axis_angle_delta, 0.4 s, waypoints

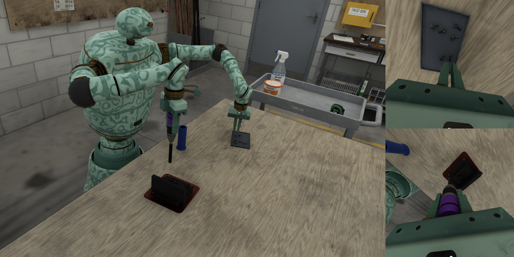R 517 -218 252, 0 -1 -100, 89 -45 0, 35. L 577 285 41, 0 0 -100, -93 -36 0, 8. Base. Camera 1030 -970 784, -43 75 -50, 84 53 9

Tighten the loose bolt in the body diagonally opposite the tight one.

right position: -0.4 0.2 -5.1; rotation: 0.79 0.62 0.01 0.3; gripper: 2.5
left position: 0.0 0.0 0.0; gripper: 0.9
base: 0.0 0.0 0.0
